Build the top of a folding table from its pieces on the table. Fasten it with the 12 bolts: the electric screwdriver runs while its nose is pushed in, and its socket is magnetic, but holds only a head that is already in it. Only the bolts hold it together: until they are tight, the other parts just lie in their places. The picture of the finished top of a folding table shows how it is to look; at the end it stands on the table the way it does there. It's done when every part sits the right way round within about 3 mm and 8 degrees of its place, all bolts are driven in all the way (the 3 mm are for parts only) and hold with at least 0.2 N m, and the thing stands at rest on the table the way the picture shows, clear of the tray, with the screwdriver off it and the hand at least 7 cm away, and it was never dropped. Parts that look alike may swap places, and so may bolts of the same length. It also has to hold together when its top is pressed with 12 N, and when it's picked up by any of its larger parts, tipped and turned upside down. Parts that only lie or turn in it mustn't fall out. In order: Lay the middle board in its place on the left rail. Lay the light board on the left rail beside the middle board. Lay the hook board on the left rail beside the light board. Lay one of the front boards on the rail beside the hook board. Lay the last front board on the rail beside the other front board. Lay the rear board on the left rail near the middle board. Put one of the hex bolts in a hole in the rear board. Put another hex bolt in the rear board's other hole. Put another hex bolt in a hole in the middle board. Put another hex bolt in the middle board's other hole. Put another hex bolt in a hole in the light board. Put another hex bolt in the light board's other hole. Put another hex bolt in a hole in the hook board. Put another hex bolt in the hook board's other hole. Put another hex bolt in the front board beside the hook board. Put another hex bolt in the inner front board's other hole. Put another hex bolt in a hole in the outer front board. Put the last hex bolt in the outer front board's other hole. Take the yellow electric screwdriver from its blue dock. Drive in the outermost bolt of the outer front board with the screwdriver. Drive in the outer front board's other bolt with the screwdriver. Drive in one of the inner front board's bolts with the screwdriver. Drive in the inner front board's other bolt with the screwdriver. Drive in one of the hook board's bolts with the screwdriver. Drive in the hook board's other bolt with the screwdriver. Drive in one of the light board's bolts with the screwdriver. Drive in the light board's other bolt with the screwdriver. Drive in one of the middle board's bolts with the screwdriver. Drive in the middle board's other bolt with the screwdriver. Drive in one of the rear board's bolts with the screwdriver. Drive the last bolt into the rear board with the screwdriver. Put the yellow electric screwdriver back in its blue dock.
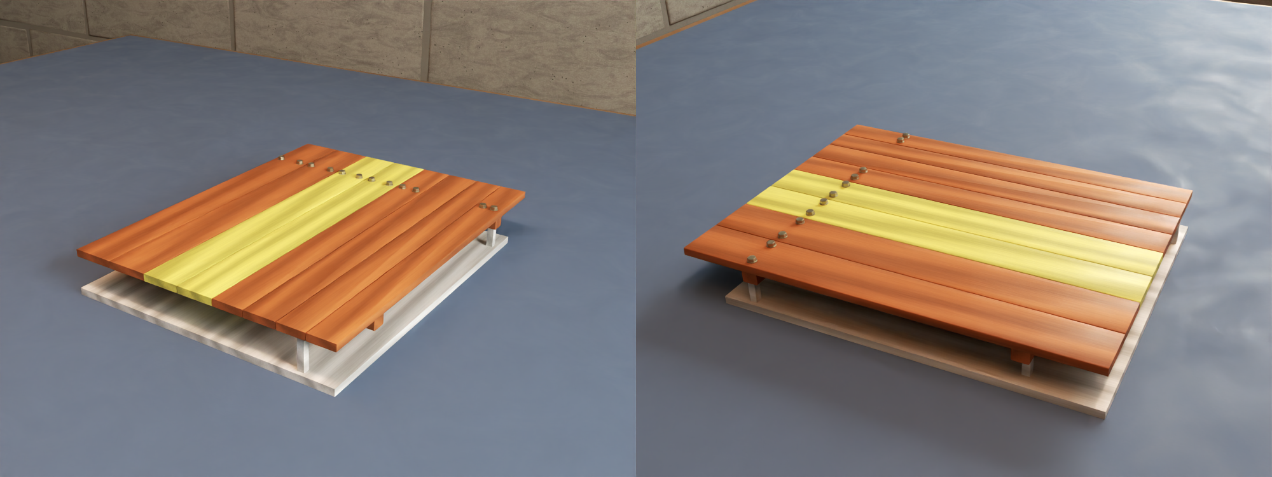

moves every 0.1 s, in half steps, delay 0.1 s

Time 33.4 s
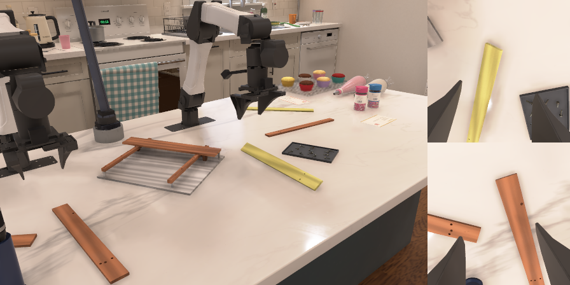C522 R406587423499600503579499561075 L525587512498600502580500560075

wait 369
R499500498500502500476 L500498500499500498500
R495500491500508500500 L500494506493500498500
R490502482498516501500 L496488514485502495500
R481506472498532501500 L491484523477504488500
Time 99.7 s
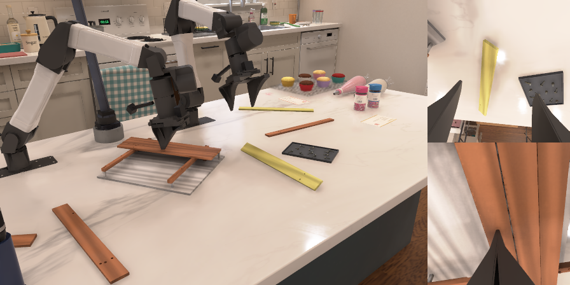C522 R460604490511599493531503595000 L520586522515594470584504554075

R498504504
R496504498500500500500
R496506495
R496510498501500502500
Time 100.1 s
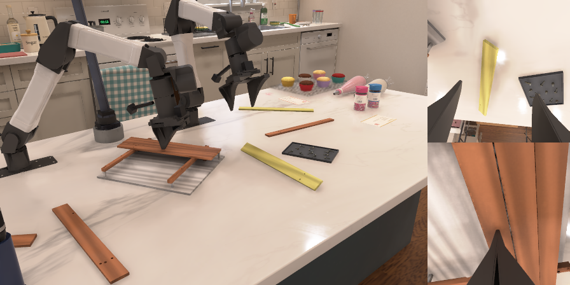C522 R460603490512599493532502595000 L520586522515594470584504554075

R497512500501500504500
R500510503
R501508504
R501504504498500501500
R503502503499500498500
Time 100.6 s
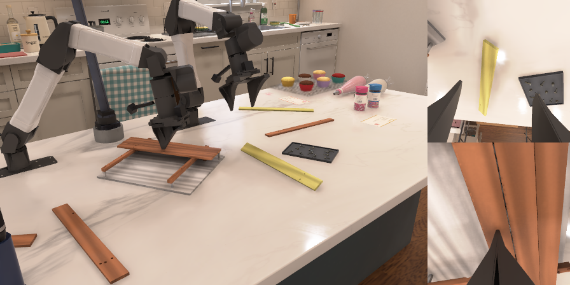C522 R460603491511599494531503595000 L520586522515594470584504554075

R500502497
R500500494
R500492497502500499500
R500486497500500497500
R500482497
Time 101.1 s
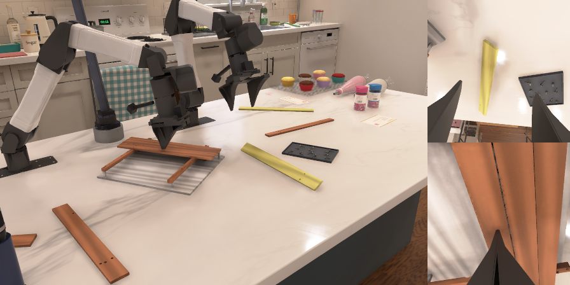C522 R460603490511599494531502595000 L520586522515594470584504554075

R500482497
R502484496
R502486499
hold
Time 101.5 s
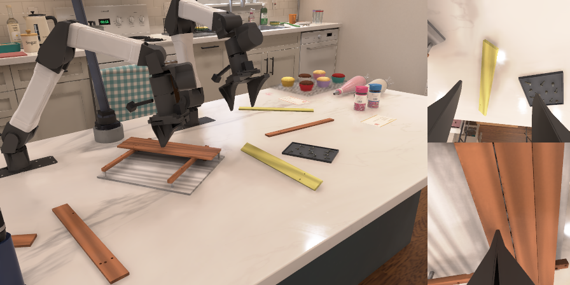C522 R460602490512599494531502595000 L520586522515594470584504554075

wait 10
R500500497500500500500
R500508497
R502514496500500503500
R499518496
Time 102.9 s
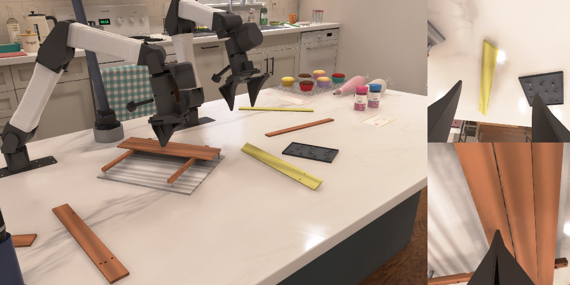C522 R460602490512599494532502595000 L520586522515594470584504554075

R498518494
R500516494
hold
R500510497
R502506499499500498500
R501504502
R500502500
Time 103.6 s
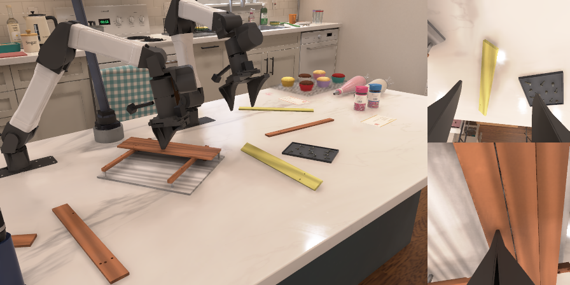C522 R460603490512599494531503595000 L520586522515594470584504554075

R499504498
R499508496
R498512494500500503500
R497512500
R498510504
R500506503498500501500
R498502501
R497502497500500500500
R496502493
R496506495500500503500
R499510496
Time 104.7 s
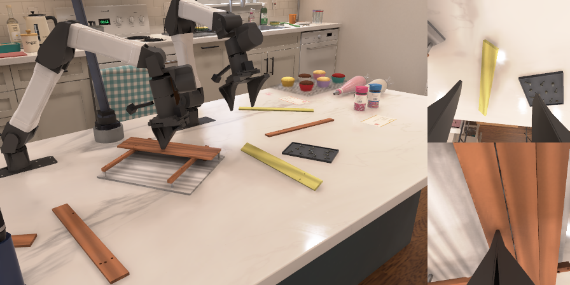C522 R460604490512599494531502595000 L520586522515594470584504554075

R500510500
R503510503
R501506502
R501502502500502500500
R500502497
R499502493
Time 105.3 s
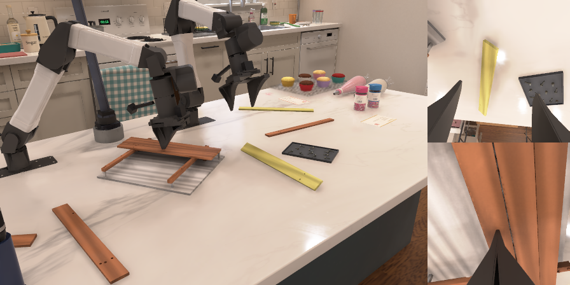C522 R460603490512599494532502595000 L520586522515594470584504554075

R500494497499500498500
R500486497
R500482497
R502480496500500497500
R503480497
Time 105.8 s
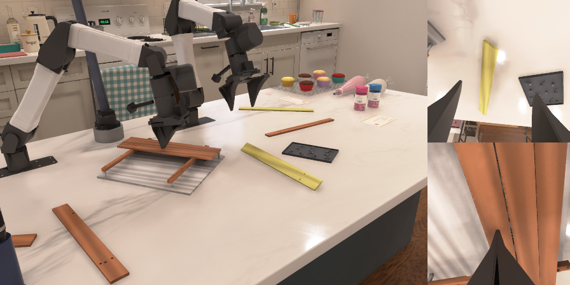C522 R460602490511599494532502595000 L520586522515594470584504554075

hold
hold
R500490497
hold
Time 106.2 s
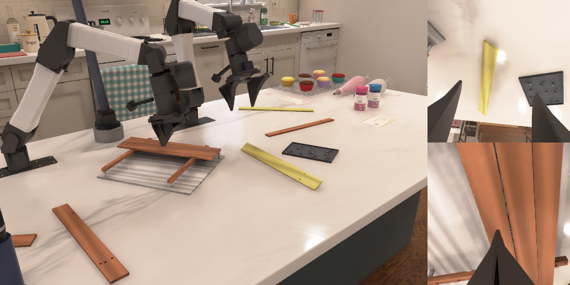C522 R460601490512599494532502595000 L520586522515594470584504554075

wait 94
R502498499500500500500
R500504497
R499512496498500501500
R497520497
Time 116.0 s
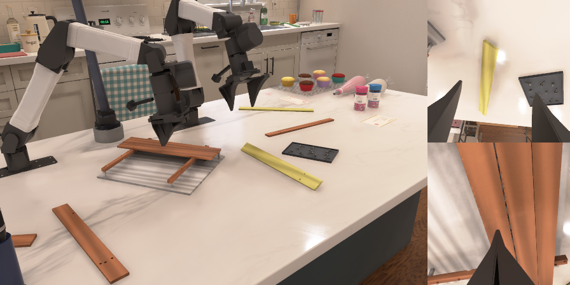C522 R460601490512599494532502595000 L520586522515594470584504554075

R498522494498500504500
R498520494
R499514496
R500512497
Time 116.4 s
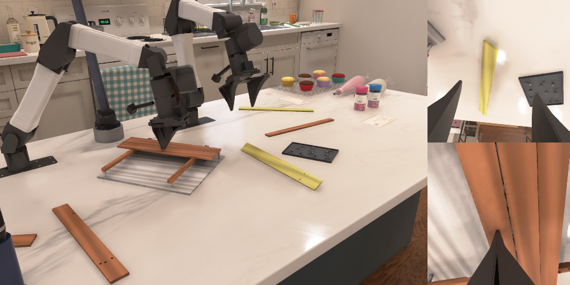C522 R460603490512599494531502595000 L520586522515594470584504554075

R500510497
R499508498
R499506498500500500500
R498504501
R497504503
R498504504
R497504505
R495502507501500502500
hold
hold
hold
R494502505
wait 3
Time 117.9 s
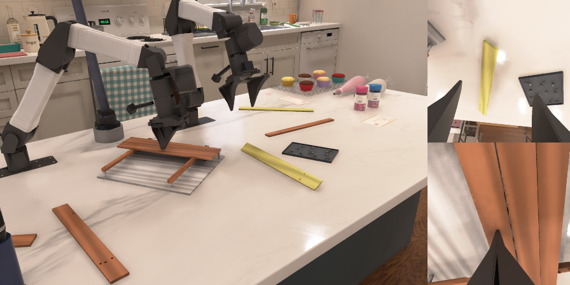C522 R459603490512599494531502595000 L520586522515594470584504554075

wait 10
R495502507
hold
R492502507
R491502508503500503500
hold
R489502509501500504500
hold
R489502509502500506500
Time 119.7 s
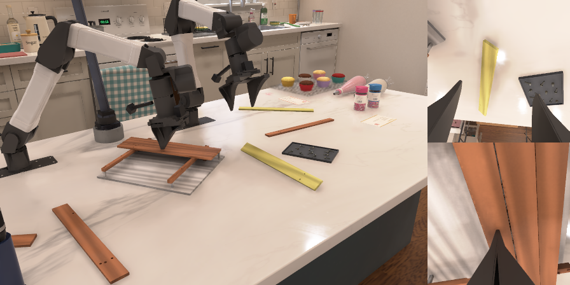C522 R459603491511599494531503595000 L520586522515594470584504554075

R491504508
hold
R497502505
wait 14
R495502507
R497502508503500503500
R495504510
